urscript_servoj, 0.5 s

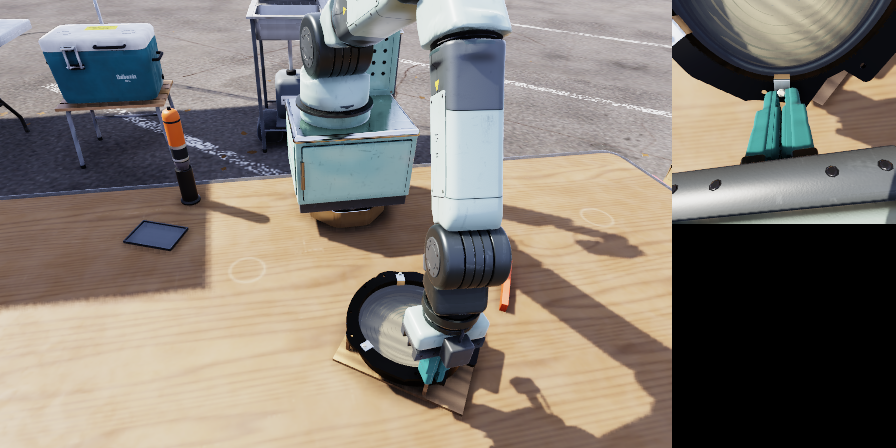R joints -11 56 -8 93 13 32 -8, 520 18 72, 0 0 -100, -6 100 0, 6. Camera 814 -186 591, -77 16 -62, 18 98 2
servoj([-0.1948, 0.9828, -0.1457, 1.6256, 0.2242, 0.5535, -0.1371])
rq_move(239)

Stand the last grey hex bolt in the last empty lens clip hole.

servoj([-0.1935, 0.9761, -0.1467, 1.6266, 0.2227, 0.5594, -0.1377])
rq_move(255)
